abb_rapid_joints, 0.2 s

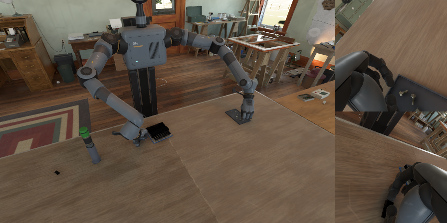R joints 59 47 -77 72 115 -80 -114, 512 -196 4, 0 0 -100, -79 62 0, 0, tips 17 33 107, 25 55 109, 6 44 65, -14 43 58. L joints 43 73 -67 68 123 -33 -49, 595 480 24, 0 -1 -100, -87 49 0, 5, tips 17 -31 108, 25 -61 109, 6 -44 75, -13 -40 67. Torso joints 665. Base. Camera 1181 -288 722, -74 30 -60, 38 92 -2
T_ROB_R: MoveAbsJ [59.0,46.6,-77.3,72.1,115.3,-80.0,-114.1], vmax, fine, tool0;
T_ROB_R: g_MoveTo 0.1;
T_ROB_R: Set_thumb [16.6,33.3,107.4];
T_ROB_R: Set_index [24.7,55.2,109.1];
T_ROB_R: Set_middle [5.6,44.5,64.9];
T_ROB_R: Set_ring [-13.5,42.5,57.8];
T_ROB_L: MoveAbsJ [43.3,73.4,-67.3,67.8,122.9,-33.3,-49.3], vmax, fine, tool0;
T_ROB_L: g_MoveTo 4.7;
T_ROB_L: Set_thumb [17.1,-31.4,107.6];
T_ROB_L: Set_index [25.3,-61.3,109.0];
T_ROB_L: Set_middle [5.6,-44.0,74.9];
T_ROB_L: Set_ring [-13.1,-40.4,66.8];
Set_torso [665.1];
Set_base [0.0,0.0,0.0];

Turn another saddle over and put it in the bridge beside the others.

T_ROB_R: MoveAbsJ [59.5,47.7,-76.8,73.7,115.6,-80.5,-113.3], vmax, fine, tool0;
T_ROB_R: g_MoveTo 0.0;
T_ROB_R: Set_thumb [18.5,41.3,104.4];
T_ROB_R: Set_index [23.7,48.5,105.1];
T_ROB_R: Set_middle [5.6,45.2,64.0];
T_ROB_R: Set_ring [-13.5,42.5,56.8];
T_ROB_L: g_MoveTo 4.4;
T_ROB_L: Set_thumb [17.2,-31.5,107.6];
T_ROB_L: Set_index [25.0,-60.8,109.2];
T_ROB_L: Set_middle [5.6,-44.1,75.0];
T_ROB_L: Set_ring [-13.2,-40.4,66.9];
Set_base [0.1,0.0,0.0];
